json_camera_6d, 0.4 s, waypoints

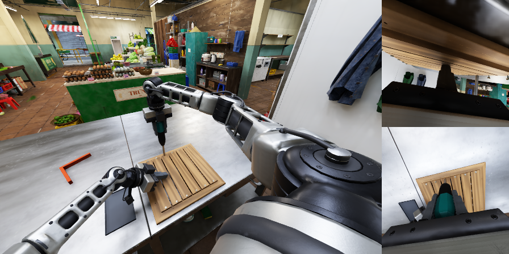R -141 20 605, 0 83 55, 87 -27 41, 32. L -117 213 573, 62 22 76, -64 -42 64, 0. Base. Head -47 33. Camera 1289, 0 -84 -54
{"right": {"position": [-0.141, 0.020, 0.605], "rotation": [-0.496, -0.479, 0.724, 0.868, -0.272, 0.415], "gripper": 0.032}, "left": {"position": [-0.117, 0.213, 0.573], "rotation": [-0.459, 0.881, 0.114, -0.641, -0.417, 0.645], "gripper": 0.000}, "base": [0.000, 0.000, 0.000], "head": [-0.818, 0.573]}

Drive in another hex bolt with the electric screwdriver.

{"right": {"position": [-0.141, 0.026, 0.609], "rotation": [-0.496, -0.474, 0.728, 0.868, -0.270, 0.416], "gripper": 0.000}, "left": {"position": [-0.118, 0.216, 0.575], "rotation": [-0.462, 0.880, 0.106, -0.641, -0.414, 0.646], "gripper": 0.000}, "base": [0.000, 0.000, 0.000], "head": [-0.815, 0.574]}
